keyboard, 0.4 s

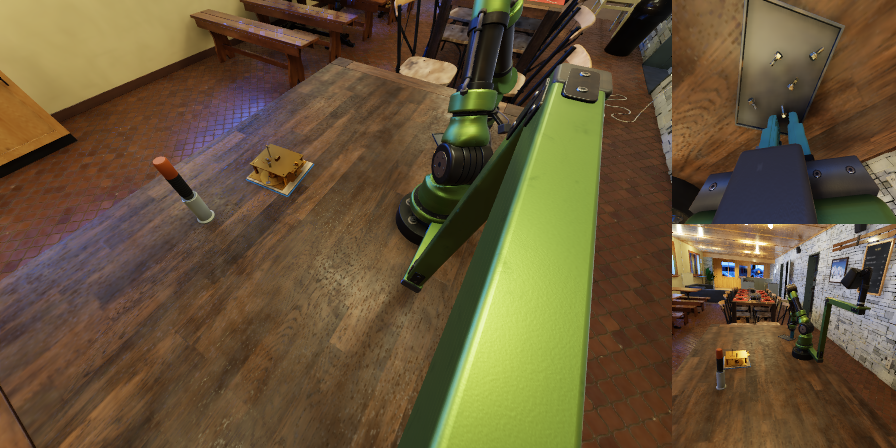R 447 511 650, 1 100 -2, 87 0 50, 16. Camera 534, 0 83 55, 100 0 0

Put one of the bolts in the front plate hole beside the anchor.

> d1 f3
